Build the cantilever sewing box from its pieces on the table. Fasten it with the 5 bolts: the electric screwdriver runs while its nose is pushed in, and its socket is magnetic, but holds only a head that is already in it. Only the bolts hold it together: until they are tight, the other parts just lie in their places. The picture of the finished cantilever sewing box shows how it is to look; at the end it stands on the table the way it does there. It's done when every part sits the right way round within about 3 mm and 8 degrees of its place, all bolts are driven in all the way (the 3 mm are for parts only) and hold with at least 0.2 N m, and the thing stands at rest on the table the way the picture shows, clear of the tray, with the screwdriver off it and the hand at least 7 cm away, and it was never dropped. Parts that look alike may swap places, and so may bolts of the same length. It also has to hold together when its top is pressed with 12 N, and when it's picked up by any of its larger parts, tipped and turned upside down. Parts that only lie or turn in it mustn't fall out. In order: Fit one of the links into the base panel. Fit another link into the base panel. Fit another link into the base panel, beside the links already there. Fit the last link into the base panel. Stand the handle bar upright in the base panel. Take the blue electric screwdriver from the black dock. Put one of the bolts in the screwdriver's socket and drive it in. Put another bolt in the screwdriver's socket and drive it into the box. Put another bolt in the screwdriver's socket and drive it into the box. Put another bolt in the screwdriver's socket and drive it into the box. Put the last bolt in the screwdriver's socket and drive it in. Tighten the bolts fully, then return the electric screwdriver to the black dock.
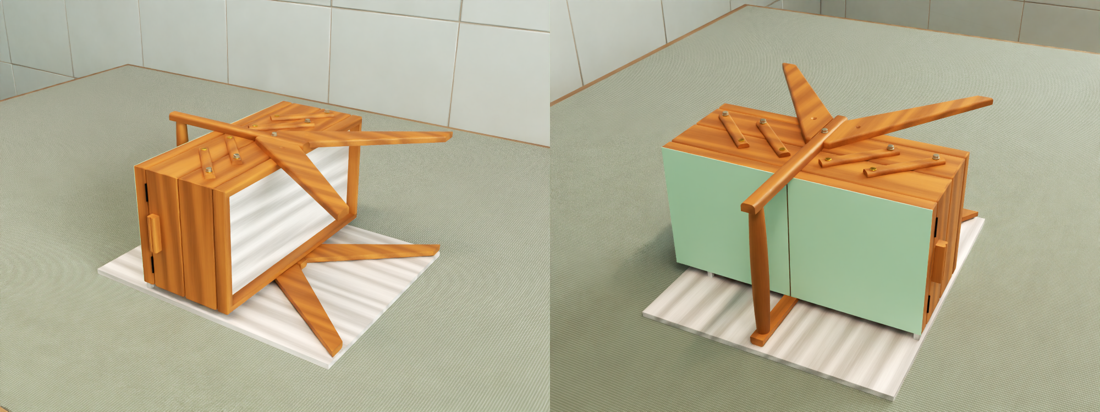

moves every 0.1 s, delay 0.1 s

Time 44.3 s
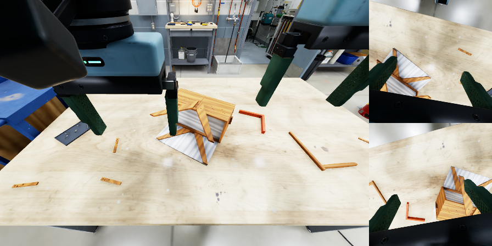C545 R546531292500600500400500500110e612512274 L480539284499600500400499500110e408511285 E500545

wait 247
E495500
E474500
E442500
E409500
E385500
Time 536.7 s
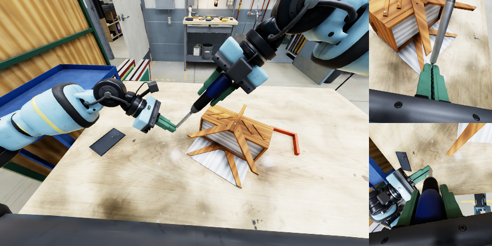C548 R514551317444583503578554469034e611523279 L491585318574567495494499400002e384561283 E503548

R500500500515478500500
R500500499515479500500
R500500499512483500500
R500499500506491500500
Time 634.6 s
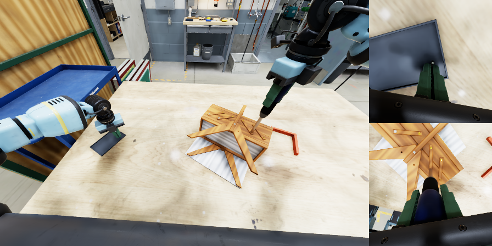C548 R567560325500600501589499545034e620522271 L412636348500600501585499552002e380560280 E503548

hold
hold
hold
hold
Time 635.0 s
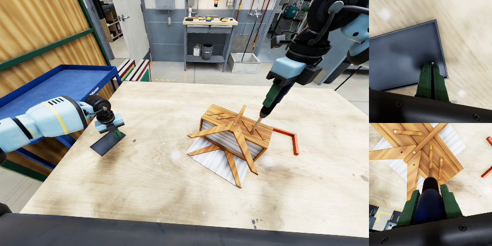C548 R567560325500600501589499545034e620522271 L412636348500600501585499552002e380560280 E503548

hold
hold
hold
hold
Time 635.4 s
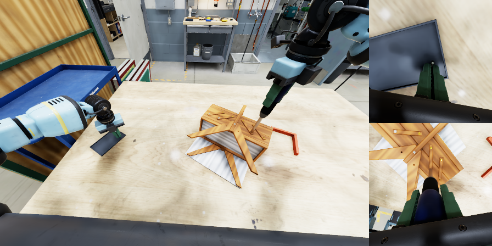C548 R567560325500600501589499545034e620522271 L412636348500600501585499552002e380560280 E503548

hold
hold
hold
hold
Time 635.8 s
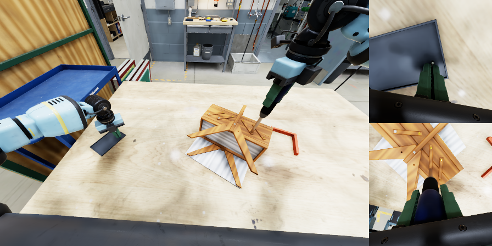C548 R567560325500600501589499545034e620522271 L412636348500600501585499552002e380560280 E503548

hold
hold
hold
hold
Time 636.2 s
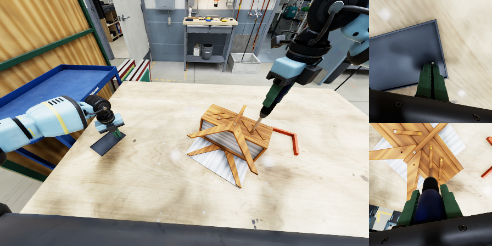C548 R567560325500600501589499545034e620522271 L412636348500600501585499552002e380560280 E503548

hold
hold
hold
hold
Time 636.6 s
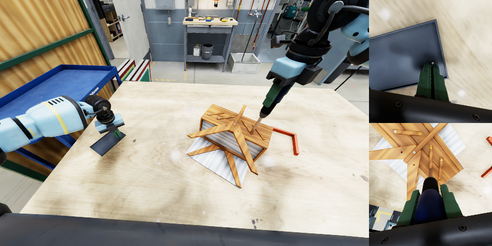C548 R567560325500600501589499545034e620522271 L412636348500600501585499552002e380560280 E503548

hold
hold
hold
hold
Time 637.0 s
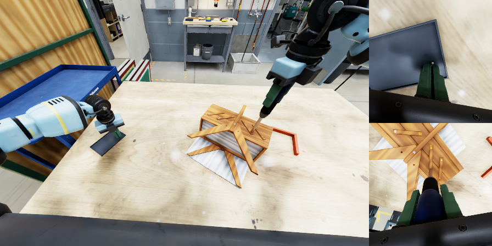C548 R567560325500600501589499545034e620522271 L412636348500600501585499552002e380560280 E503548

hold
hold
hold
hold
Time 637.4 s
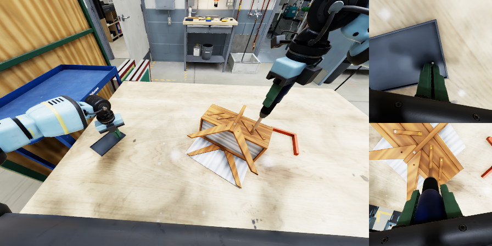C548 R567560325500600501589499545034e620522271 L412636348500600501585499552002e380560280 E503548

hold
hold
hold
hold
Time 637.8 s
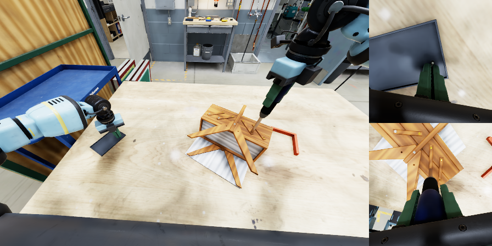C548 R567560325500600501589499545034e620522271 L412636348500600501585499552002e380560280 E503548

hold
hold
hold
hold
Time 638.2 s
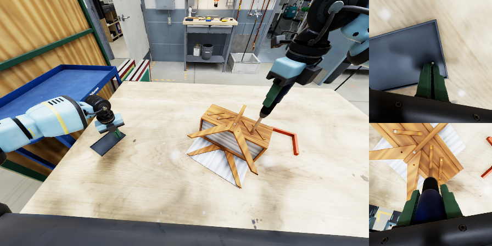C548 R567560325500600501589499545034e620522271 L412636348500600501585499552002e380560280 E503548

hold
hold
hold
hold
